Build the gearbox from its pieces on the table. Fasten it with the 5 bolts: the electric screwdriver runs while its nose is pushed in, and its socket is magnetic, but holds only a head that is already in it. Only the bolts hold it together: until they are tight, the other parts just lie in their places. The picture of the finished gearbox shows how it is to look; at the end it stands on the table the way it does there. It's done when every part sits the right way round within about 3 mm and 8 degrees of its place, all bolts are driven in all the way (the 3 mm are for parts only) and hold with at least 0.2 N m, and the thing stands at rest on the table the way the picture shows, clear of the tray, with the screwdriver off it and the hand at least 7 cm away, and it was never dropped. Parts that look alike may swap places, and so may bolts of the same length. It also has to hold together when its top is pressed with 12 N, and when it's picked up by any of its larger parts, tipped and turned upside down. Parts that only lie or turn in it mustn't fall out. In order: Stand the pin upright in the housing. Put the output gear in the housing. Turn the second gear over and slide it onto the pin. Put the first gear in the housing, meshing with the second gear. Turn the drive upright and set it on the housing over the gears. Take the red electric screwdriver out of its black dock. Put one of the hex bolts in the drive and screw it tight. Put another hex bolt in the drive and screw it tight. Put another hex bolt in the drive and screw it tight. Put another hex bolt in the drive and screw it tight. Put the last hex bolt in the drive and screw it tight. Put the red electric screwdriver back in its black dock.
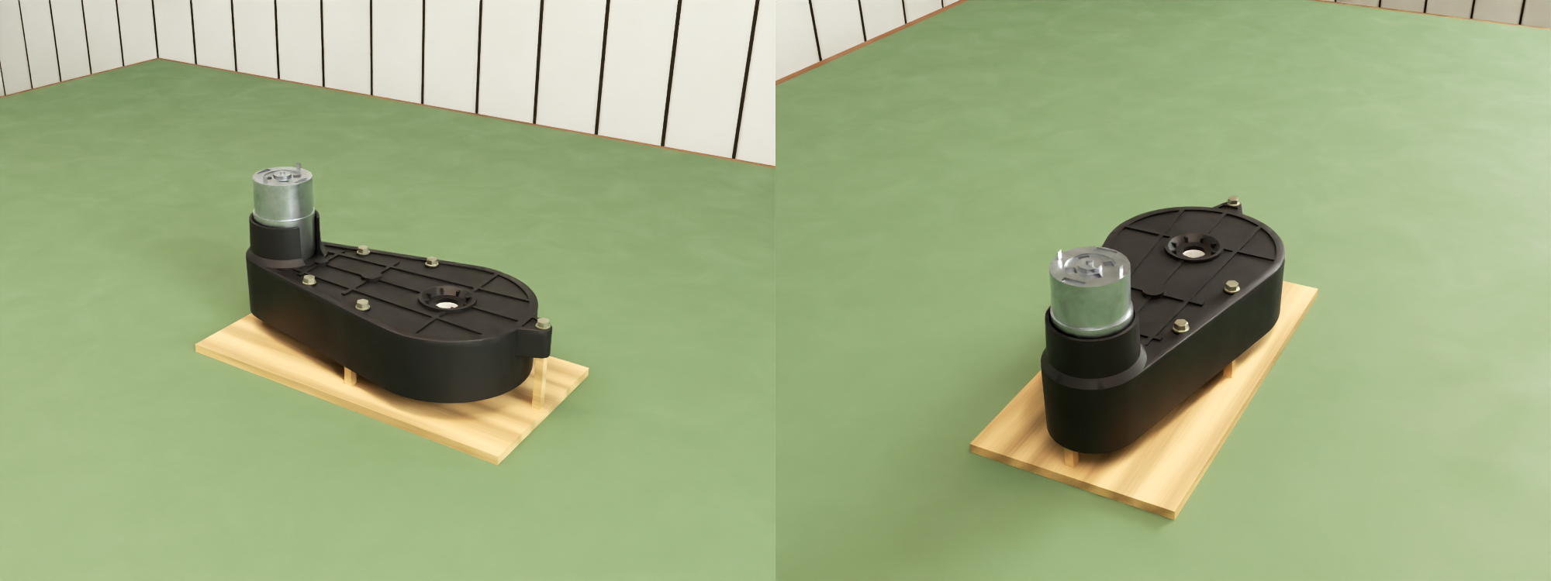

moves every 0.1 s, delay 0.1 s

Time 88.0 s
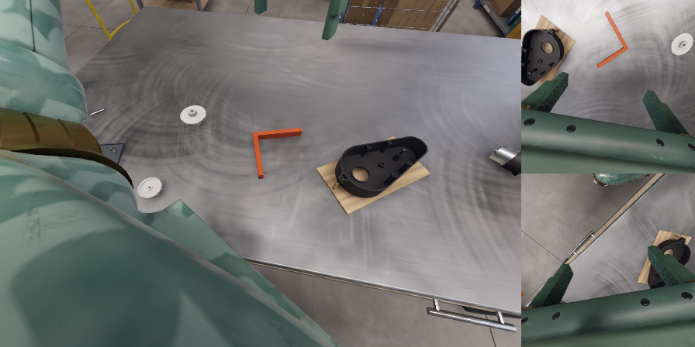C561 R568543248501600500424500565110e612512196 L507539337501600499423502564110e436502341 E540560

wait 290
E491497
E469488
E437476
E405463
E379453
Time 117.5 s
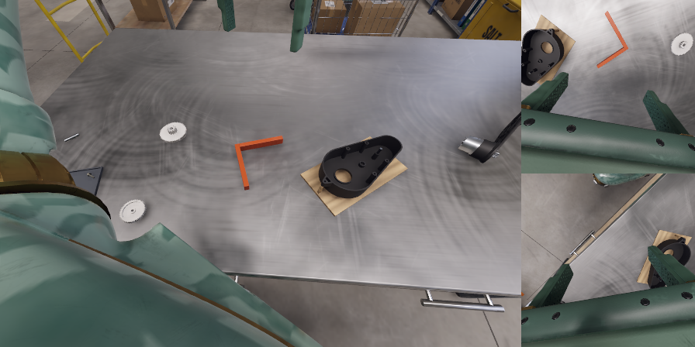C557 R565544258501600500414500552110e617513215 L490540337502600499414502551110e420503329 E531557

L500499499 E363446
E360445
R500499499 E369449
E391458
E423470
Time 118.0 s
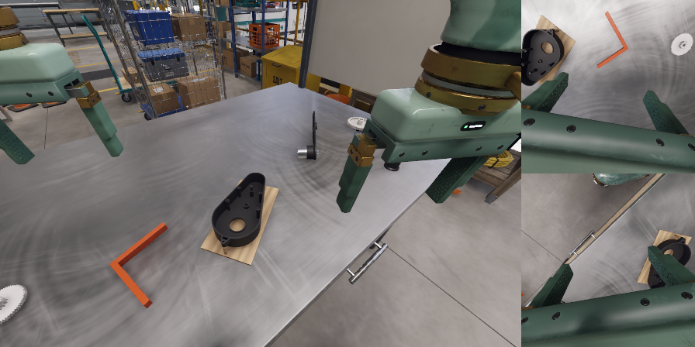C541 R531549295500600500402500482110e599518297 L424545304502600500402502481110e376508252 E490541

hold
hold
hold
hold
hold
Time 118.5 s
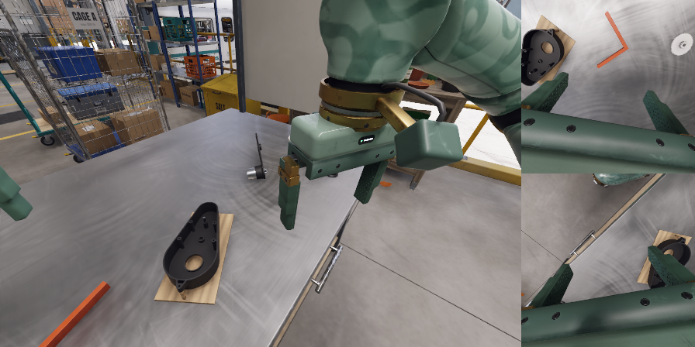C536 R517551300500600500407500463110e584519316 L410547288501600501408502462110e374510227 E478536

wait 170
E500501
E513514
E537540
E564568
E578584
E572577
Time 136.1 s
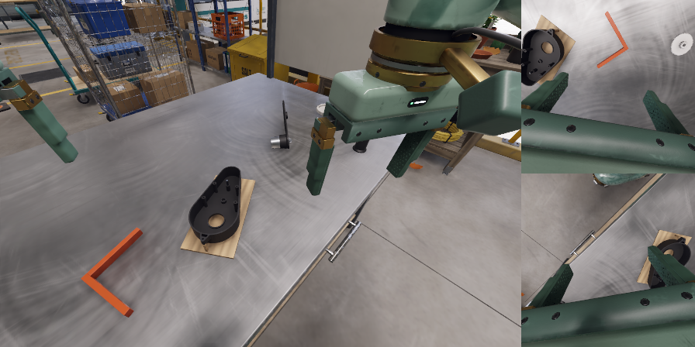C547 R529547297500600500402500479110e597516301 L422543303502600501402502478110e376506250 E488547

E548551
hold
hold
hold
hold
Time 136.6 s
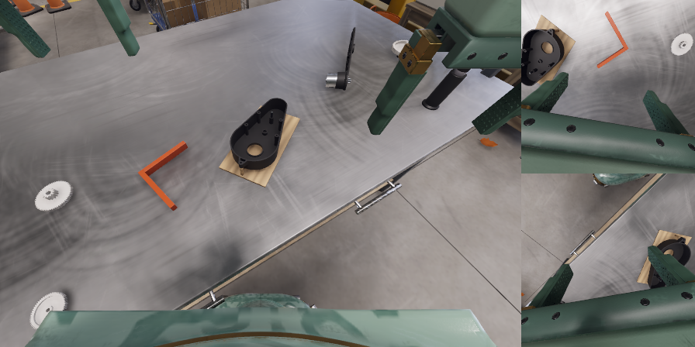C560 R542543292500600500400500501110e610512281 L438540320502600500400502499110e382502278 E500560

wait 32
L500500500500500500460
L497501498501498500460
L493503495501496500460
L488505493502493499460
L484506491503489498460
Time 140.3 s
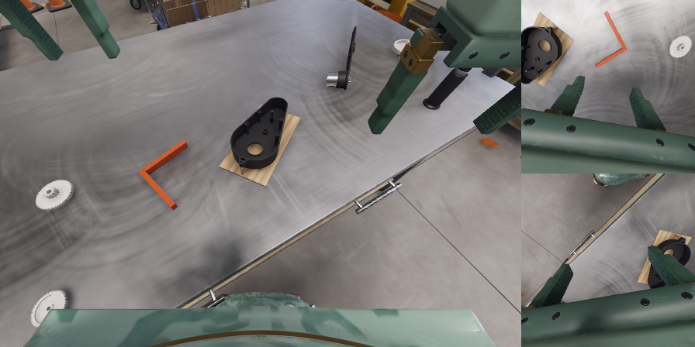C560 R542543292500600500400500501110e610512281 L436541319502600501400502495052e381503277 E500560

L480508489503486498500
L476510487504484498500
L473511486504483498500
L473511485504482497500
L473511485504482496500
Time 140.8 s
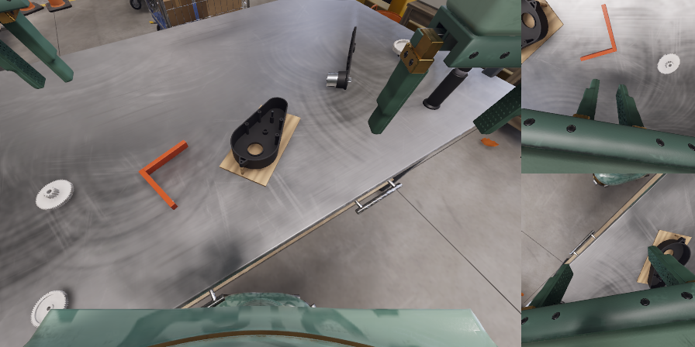C560 R542543292500600500400500501110e610512281 L424546313505599510406508467026e369509265 E500560

L473511485504483496500
L473512485503483496500
L473513485503482496500
L473512485503482496500
L473512485503482495500
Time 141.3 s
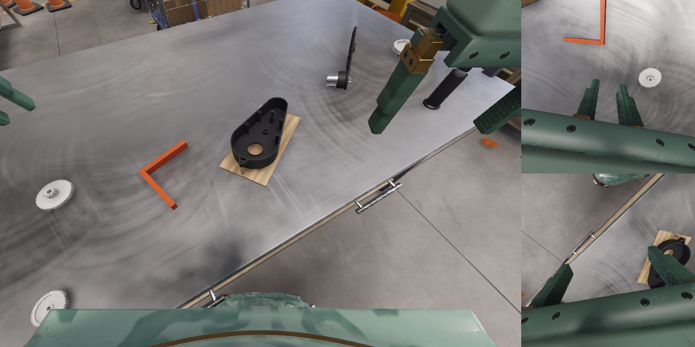C560 R542543292500600500400500501110e610512281 L409553305508598519424518438026e359523247 E500560

L473512485503483495500
L472511485503483495500
L472511485503483494500
L473511484503483494500
L473511484502483494500
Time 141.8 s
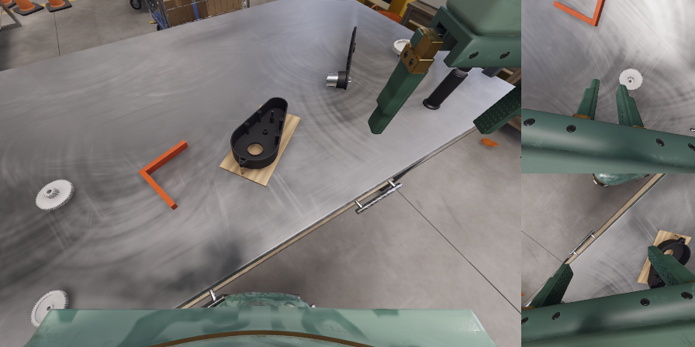C560 R542543292500600500400500501110e610512281 L393560297511595528451530418026e356539228 E500560

L472512485502483494500
L472512485502483493500
L473512486502483493500
L474512486502483492500
L474512485502483492500e514522476
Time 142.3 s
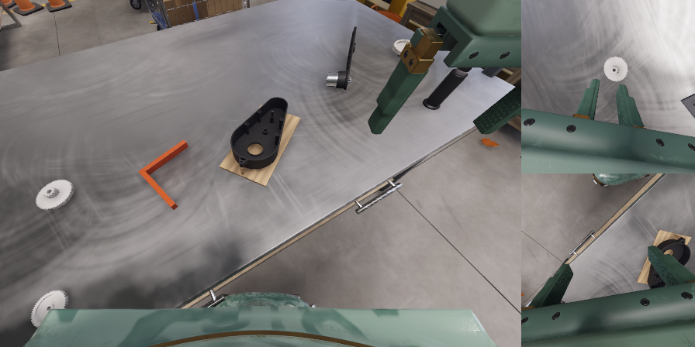C560 R542543292500600500400500501110e610512281 L378566289514592536484538409026e361552210 E500560

L473512485502484492500
R500500499 L474512485502484492500
L474513485502484491500e513517483
L473512486502484491500
L472512486502484491500e511514489
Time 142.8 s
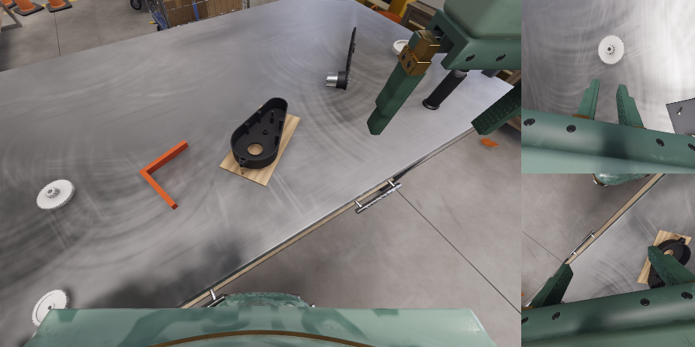C560 R542543291500600500400500501110e610512281 L363573281517588545520541411026e368562198 E500560

L472511484502484490500
L472512484501484490500e510510493
L473512486501485490500
L474512486501485490500
L474511485501485489500e505505497
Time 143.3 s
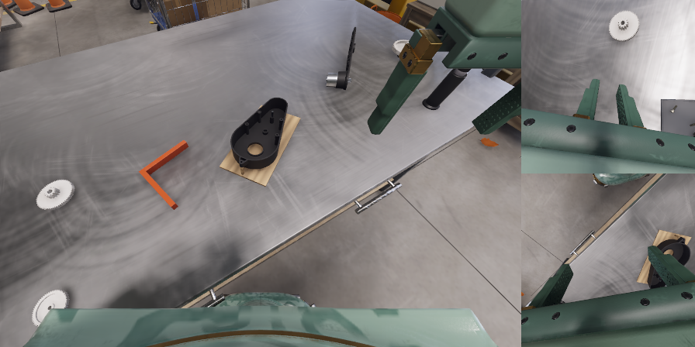C560 R542544292500600500400500501110e610512281 L348580274519583553553536423026e374569194 E500560

L473510485501485489500
L473511485501486489500
L473511485501486489500e500501501
L473510485501486489500
L473510485500486488500e496498503
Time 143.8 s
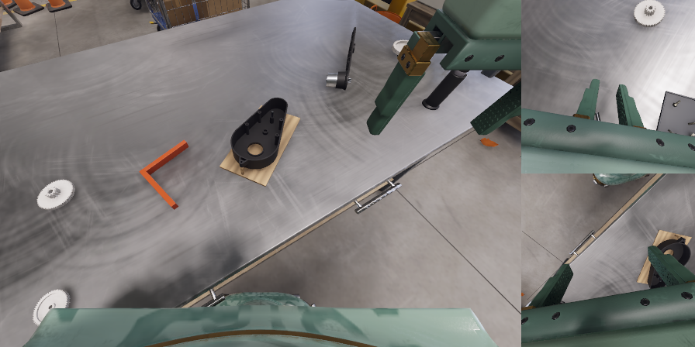C560 R542544292500600500400500501110e610512281 L333587266522577560578523442026e375570193 E500560

L473511485500486488500
L475512487500487489500
L478513488500489490500
L483515491500492492500e495500509
L488515494500494495500
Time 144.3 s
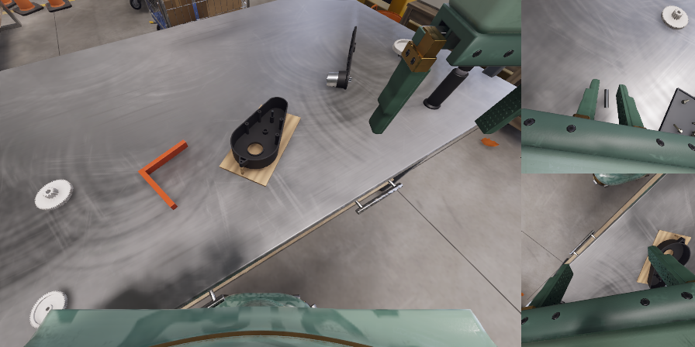C560 R542543291500600500400500501110e610512281 L319593258524572566592504462026e372567195 E500560

L493512497500496497500
L496510498
L498507500
hold
hold
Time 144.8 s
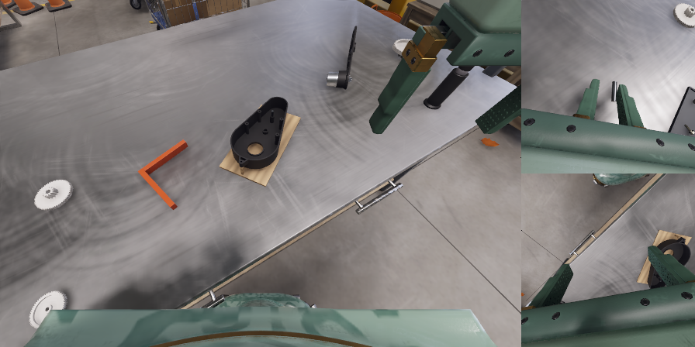C560 R542543291500600500400500501110e610512281 L316599257524570567594500466026e371568197 E500560

hold
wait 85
L501500499500499500500
L504503498500497500500
L506507497500495500490
L508510498500494500500
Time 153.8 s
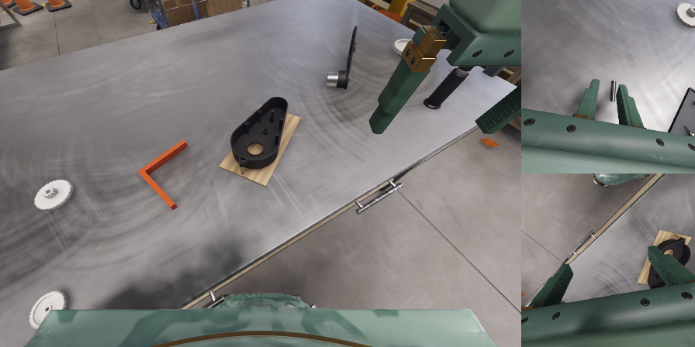C560 R542543291500600500400500501110e610512281 L317600256522571567595500469026e372569196 E500560

L508512498500495500500e512507488
L505513498501497500500
L503512498501498500500e505501495
L501509499500499500500
L500505499
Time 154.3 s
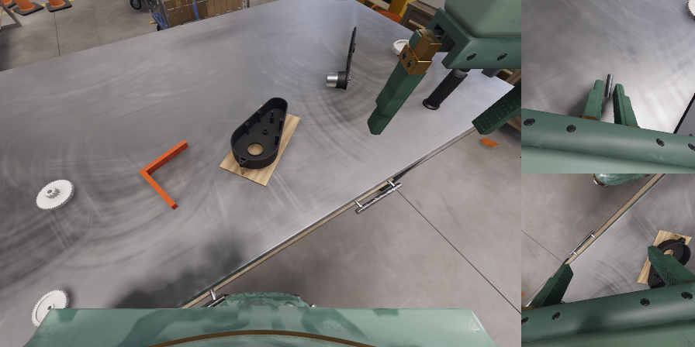C560 R542544292500600500400500501110e610512281 L320607256517570569597500476016e378574192 E500560

hold
hold
L500499500500500500484
hold
hold
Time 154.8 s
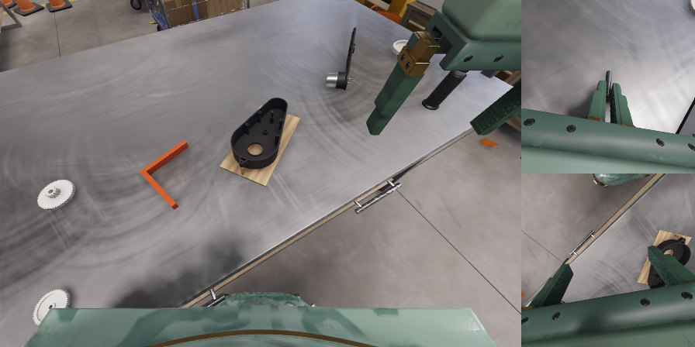C560 R542544292500600500400500501110e610512281 L320608256517571569597500476008e378574192 E500560

hold
hold
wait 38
L500498499
L500494499
L501489500
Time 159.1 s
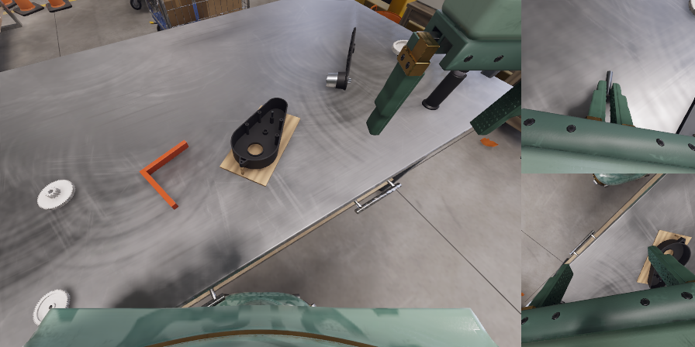C560 R542544292500600500400500501110e610512281 L320608256517571569597500476008e378574192 E500560

L502485501500502501500
L505478502500504503500
L509471503500506504500e498491493
L513465505500509506500
L517461508500512507500e496485494
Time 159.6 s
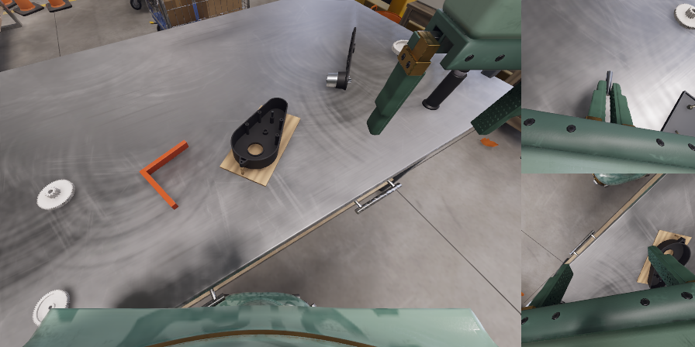C560 R542544292500600500400500501110e610512281 L322597257517572568596504471008e377569189 E500560

L520459509500514508500
L521459509500515509500e493481497
L523462512500516509500
L526469514500517508500e494486502
Re500499499 L531477515500517508500
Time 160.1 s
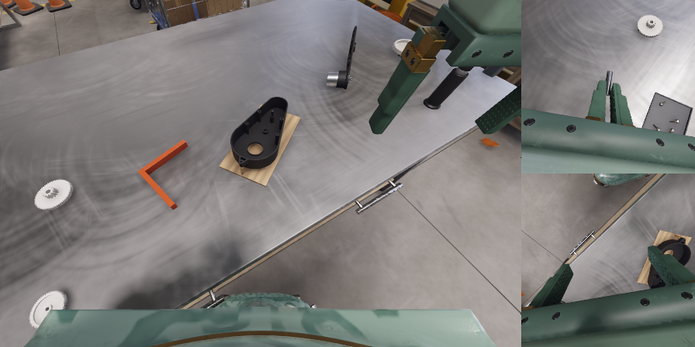C560 R542543291500600500400500501110e610512281 L333575261522576562583519448008e374559185 E500560

L535484516501516509500
L539491520501516508500e498501502
Re500499500 L543496522501517507500
L544498521501517507500e496504508
L543497520501517507500
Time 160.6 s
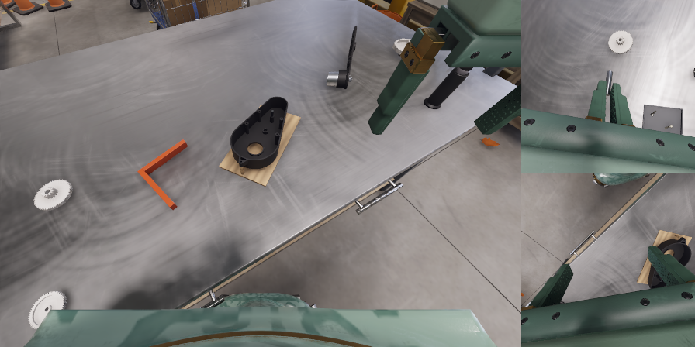C560 R542543291500600500400500501110e610512281 L353568271527579554559531425008e373557187 E500560

L544500522501517507500e492502514
L546500523502518507500
L545499521502517506500e490499518
L545499521502517505500
L544499522502517505500e486494526
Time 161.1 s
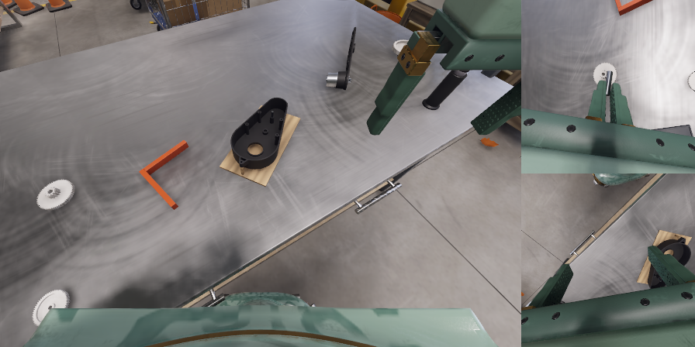C560 R542544292501600500400501501110e610513282 L378569284532583546527539412008e368559196 E500560

L543499521503518506500
L543499521503518505500e485488532
L544499521503517505500
L543499523503517504500
L543499523503518504500
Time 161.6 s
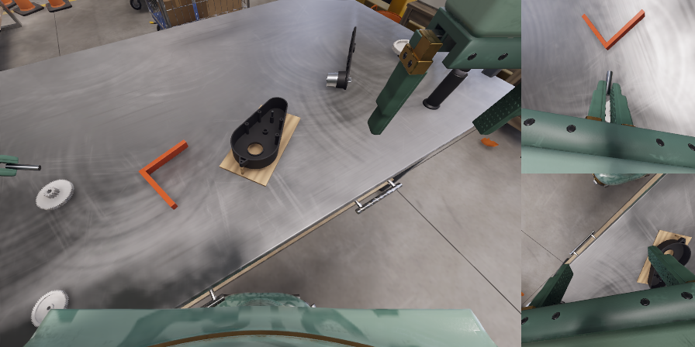C560 R542543291500600500400500501110e610512281 L402568295537585538493543410008e360551211 E500560

L543500522504518504500
L544500521504518503500
L543499521504517503500
L542499522504517503500
L543499522504518503500e511465550
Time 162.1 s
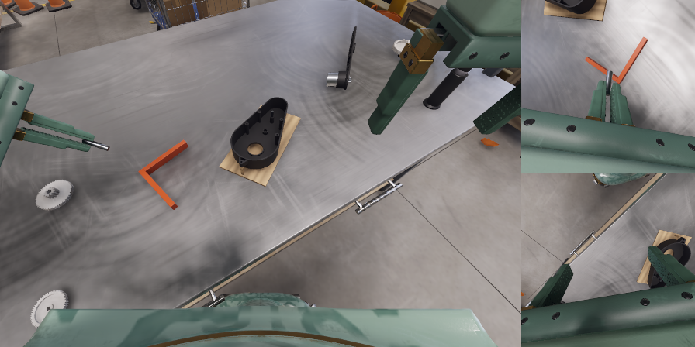C560 R542543291501600500400501501110e610512281 L426568307541586529460546421008e357534237 E500560

L544500522504518502500
L544500522505518502500e521472549
L543502523505518501500
L543501524504518501500
L544500523504517501500
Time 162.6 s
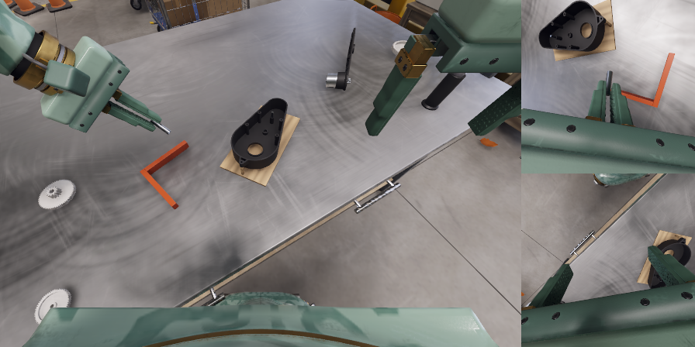C560 R542545292501600500400501501110e610513282 L450570319545587520434548442008e366519265 E500560

L545499523505517500500e534490541
L545499522505518500500
L544500521506518500500
L542503520506517500500
L540507520505517499500
